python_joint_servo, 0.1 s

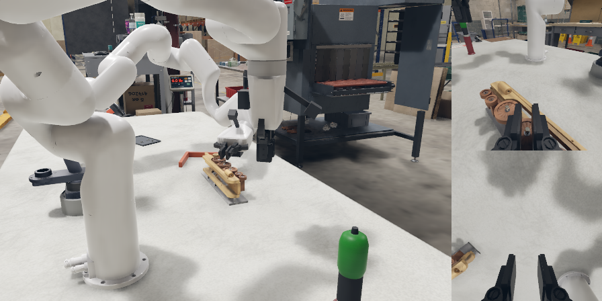R joints 40 -37 -36 145 -23 68 55, 379 -340 979, 1 0 -100, -60 -80 0, 26. L joints -17 51 36 103 42 82 -140, 427 21 862, -64 -75 -14, -76 65 -2, 11. Camera 37 -1019 1201, 34 90 -29, 94 -35 -1
right.servo_j([0.691, -0.647, -0.626, 2.533, -0.395, 1.181, 0.960])
right.gripper.move(0.026)
left.servo_j([-0.304, 0.896, 0.626, 1.799, 0.740, 1.425, -2.439])
left.gripper.move(0.011)

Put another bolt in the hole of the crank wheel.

left.servo_j([-0.308, 0.885, 0.630, 1.803, 0.744, 1.430, -2.433])
